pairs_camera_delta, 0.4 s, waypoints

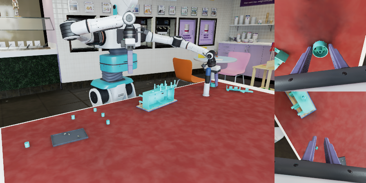R -37 -111 1045, 1 96 29, 9 29 -95, 25. L 642 -63 1672, 23 88 42, -54 -24 81, 54. Base. Camera 462, -1 -95 -30

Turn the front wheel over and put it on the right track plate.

R: position x=+0 y=+0 z=+0 rotation rx=+0.5 ry=+0.0 rz=+0.0 grip=+40 | L: position x=+0 y=+0 z=+0 grip=-17 | base forward=+0 left=+0 turn_left=+0.0
